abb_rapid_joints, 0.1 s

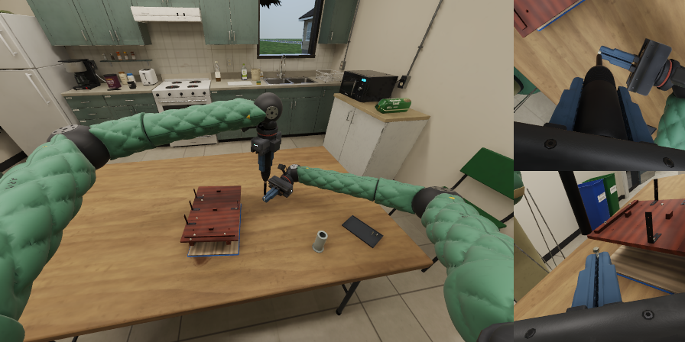R joints 62 47 -82 90 -25 81 -99, 690 -146 922, -57 81 -13, 82 57 -4, 2. L joints 90 16 -84 102 -89 96 126, 683 -137 1105, 0 0 -100, 64 -77 0, 36. Torso joints 711. Base. Camera 153 -18 1484, 79 -13 -60, -16 -99 0
T_ROB_R: MoveAbsJ [62.0,47.3,-81.7,89.6,-25.4,81.0,-99.5], vmax, fine, tool0;
T_ROB_R: g_MoveTo 1.7;
T_ROB_L: MoveAbsJ [90.0,16.2,-83.5,102.3,-88.9,96.5,126.1], vmax, fine, tool0;
T_ROB_L: g_MoveTo 36.0;
Set_torso [710.7];
Set_base [0.0,0.0,0.0];

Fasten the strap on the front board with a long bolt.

T_ROB_R: MoveAbsJ [61.5,47.1,-81.1,89.5,-25.2,80.9,-100.9], vmax, fine, tool0;
T_ROB_R: g_MoveTo 0.1;
T_ROB_L: MoveAbsJ [90.1,16.2,-83.5,102.3,-88.8,96.5,126.2], vmax, fine, tool0;
T_ROB_L: g_MoveTo 26.1;
Set_base [0.0,0.1,0.0];
